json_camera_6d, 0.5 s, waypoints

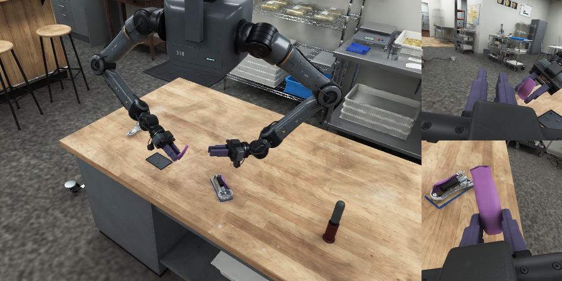R -148 70 1469, 63 73 -26, -46 9 -88, 30. L 6 43 1370, -95 2 -31, -28 -53 80, 16. Base. Camera 1077, 2 -81 -59
{"right": {"position": [-0.148, 0.070, 1.469], "rotation": [0.621, -0.681, -0.389, -0.460, 0.086, -0.884], "gripper": 0.030}, "left": {"position": [0.006, 0.043, 1.370], "rotation": [0.143, -0.850, -0.506, -0.276, -0.525, 0.805], "gripper": 0.016}, "base": [0.000, 0.000, 0.000]}

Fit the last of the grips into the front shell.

{"right": {"position": [-0.075, 0.089, 1.421], "rotation": [0.110, -0.678, -0.726, -0.793, 0.380, -0.476], "gripper": 0.026}, "left": {"position": [0.006, 0.043, 1.370], "rotation": [0.143, -0.850, -0.506, -0.275, -0.525, 0.805], "gripper": 0.017}, "base": [0.000, 0.000, 0.000]}
